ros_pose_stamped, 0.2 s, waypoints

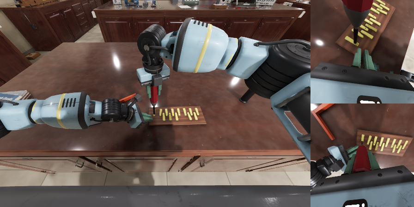R 535 5 181, 1 0 -100, 38 -93 1, 33. L 499 30 37, 27 -65 -71, -93 -38 -1, 9. Base. Head 0 50. Camera 203 0 507, 64 0 -77, 0 -100 0
right_pose: {position: {x: 0.5352, y: 0.0054, z: 0.1815}, orientation: {x: 0.981, y: 0.193, z: 0.002, w: 0.003}}
right_gripper: {position: 0.0333}
left_pose: {position: {x: 0.4987, y: 0.0298, z: 0.0370}, orientation: {x: 0.766, y: -0.517, z: 0.319, w: 0.211}}
left_gripper: {position: 0.0091}
base: {forward: 0.0000, left: 0.0000, turn_left: 0.000}
head: {pan: -0.002, tilt: 0.873}

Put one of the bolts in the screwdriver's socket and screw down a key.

right_pose: {position: {x: 0.5358, y: 0.0046, z: 0.1764}, orientation: {x: 0.982, y: 0.191, z: 0.000, w: -0.001}}
right_gripper: {position: 0.0000}
left_pose: {position: {x: 0.4992, y: 0.0297, z: 0.0363}, orientation: {x: 0.766, y: -0.517, z: 0.319, w: 0.212}}
left_gripper: {position: 0.0095}
